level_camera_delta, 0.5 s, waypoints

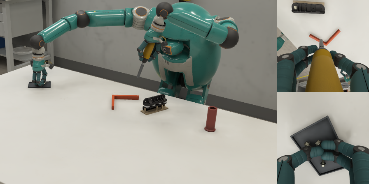R -471 768 1892, 2 100 7, -26 7 -96, 0, tips 0 -7 129, 12 5 130, -12 3 129. L 56 519 1660, -28 94 19, -79 -11 -60, 22, tips 0 20 145, 12 -19 146, -12 -19 146. Base. Camera 772, 2 38 92, 100 -5 0

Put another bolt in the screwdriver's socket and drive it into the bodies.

R521467489500504493501t500502499i500498499m500500500 L500499500500500500485t500481492i500512496m500515494
